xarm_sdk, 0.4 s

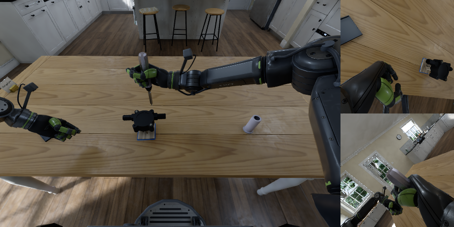R 470 142 311, -51 86 -5, 85 51 9, 0, tips 34 65 102, 20 40 66, 5 39 66, -10 34 62, -22 33 59. L 382 356 126, -27 -89 -37, -52 -19 83, 2, tips 18 -35 107, 18 -60 108, 7 -43 75, -10 -41 66, -21 -39 60. Base. Head 0 50. Camera 100 3 584, 64 0 -77, 0 -100 0
right.set_servo_cartesian([469.6, 142.2, 311.1, 116.3, -84.1, -175.5])
right.set_gripper_position(0)
right.move_thumb(34.4, 65.5, 101.7)
right.move_index(20.2, 40.3, 66.2)
right.move_middle(5.0, 38.9, 66.4)
right.move_ring(-9.5, 33.7, 61.9)
right.move_little(-22.2, 32.5, 58.8)
left.set_servo_cartesian([382.3, 356.5, 126.2, 113.8, -24.5, -27.1])
left.set_gripper_position(18)
left.move_thumb(17.6, -34.5, 106.5)
left.move_index(18.4, -59.7, 107.9)
left.move_middle(6.7, -43.5, 74.6)
left.move_ring(-9.6, -40.6, 66.3)
left.move_little(-21.2, -39.2, 59.7)
base.move(0.0, 0.0, 0.0)
head.move(0.0, 49.9)

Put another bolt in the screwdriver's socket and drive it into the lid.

right.set_servo_cartesian([478.0, 143.0, 287.6, 96.3, -86.6, -156.4])
right.move_thumb(34.2, 68.1, 100.1)
right.move_index(21.2, 45.0, 56.7)
right.move_middle(5.3, 43.9, 55.4)
right.move_ring(-10.8, 44.7, 54.9)
right.move_little(-22.0, 40.2, 50.2)
left.set_servo_cartesian([380.6, 406.5, 113.0, 131.4, -27.3, -40.2])
left.set_gripper_position(16)
left.move_thumb(17.9, -34.4, 106.4)
left.move_index(18.2, -59.8, 108.2)
left.move_middle(6.6, -43.5, 74.8)
left.move_ring(-9.6, -40.6, 66.4)
left.move_little(-21.1, -38.8, 59.5)
base.move(0.0, 0.1, 0.0)
